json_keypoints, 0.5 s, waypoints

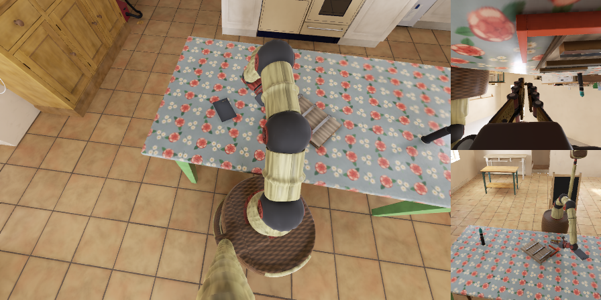R 437 -281 850, -85 -38 -35, 41 -91 1, 6. Base. Camera 36 170 1623, 38 -13 -92, -31 -95 0
{"arm": {"points": [539.1, -235.0, 892.6, 431.4, -269.0, 850.0, 441.9, -292.6, 850.2]}, "base": [0.0, 0.0, 0.000]}

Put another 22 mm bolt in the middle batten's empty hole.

{"arm": {"points": [496.2, -290.0, 960.7, 424.9, -309.1, 865.5, 432.8, -327.5, 865.5]}, "base": [0.1, 0.1, 0.000]}
